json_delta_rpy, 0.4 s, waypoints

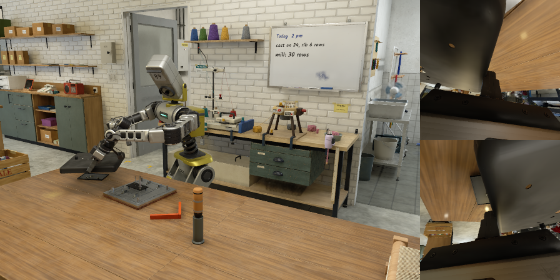R 449 -73 143, 53 -25 -81, 46 89 2, 0. L 582 181 144, 51 -29 -81, 47 88 -2, 0. Base. Camera 886 1800 666, -50 -83 -24, -86 52 0

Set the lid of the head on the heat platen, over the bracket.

{"right": {"position": {"x": 2.6, "y": 4.1, "z": 4.1}, "rotation": {"roll": 1.7, "pitch": -1.2, "yaw": 0.9}}, "left": {"position": {"x": -4.7, "y": -20.9, "z": 2.4}, "rotation": {"roll": -1.7, "pitch": 0.3, "yaw": -2.3}}, "base": {"forward": -2.9, "left": 0.0, "turn_left": -1.4}}
